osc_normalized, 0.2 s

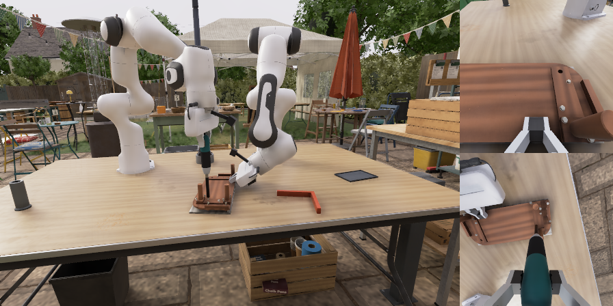R 544 -14 227, 0 1 -100, 92 -40 0, 31. L 395 94 34, -21 -83 -52, -97 24 -1, 0. Camera 1301 -38 380, -96 13 -25, 14 99 -3

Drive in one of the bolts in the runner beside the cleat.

[0.000, 0.000, 0.000, 0.000, 0.000, 0.000, 0.46, 0.000, 0.000, 0.000, 0.000, 0.000, 0.000, 1.00]
